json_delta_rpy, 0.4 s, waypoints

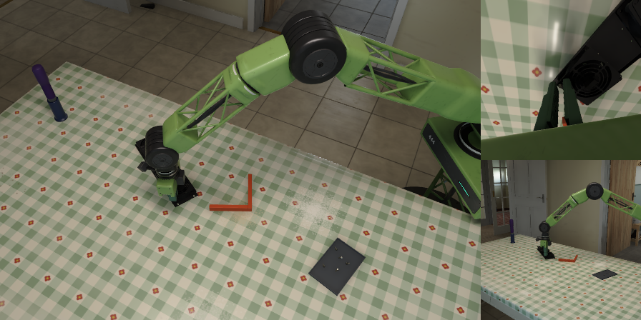R 1049 -31 25, -1 1 -100, -25 -97 0, 11. Base. Camera 979 693 1084, -12 -61 -78, -98 19 0

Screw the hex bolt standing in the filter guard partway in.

{"arm": {"position": {"x": -0.1, "y": 0.1, "z": 0.4}, "rotation": {"roll": 0.0, "pitch": 0.0, "yaw": 0.2}, "grip": 0.00}}
